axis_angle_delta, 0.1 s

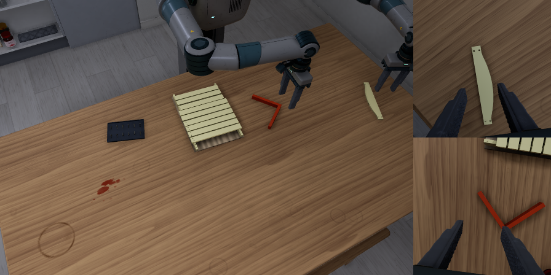R 623 -2 149, 0 -2 -100, -99 11 0, 66. L 732 420 113, -1 0 -100, -43 -90 0, 54. Base. Camera 1240 -688 1133, -50 27 -82, 46 89 2

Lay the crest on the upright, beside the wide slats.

right rotation: 1.00 -0.07 0.00 0.1
left position: -1.2 0.3 -3.8
base: 0.0 0.0 0.0
